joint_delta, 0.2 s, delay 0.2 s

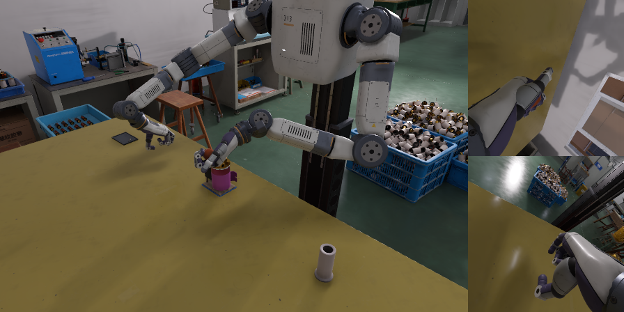R joints 48 42 -61 55 82 -107 -155, 464 -394 80, -3 0 -100, -96 27 3, 30, tips 16 16 107, 16 78 107, 7 44 74, -10 40 66, -21 39 59. L joints 17 17 -48 108 156 49 20, 585 -1 277, 80 -54 26, -45 -27 85, 0, tips 65 -95 80, 22 -50 83, 5 -48 82, -12 -44 79, -30 -52 78. Torso joints 811. Base. Camera 1016 669 712, -57 -65 -50, -74 67 -2

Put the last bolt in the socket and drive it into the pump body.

R499501500503501500501499t500500500i500500500m500500500r500500500l500500500 L500499499502503504498500t500500500i500500497m500500496r500500497l500500500 B501379498
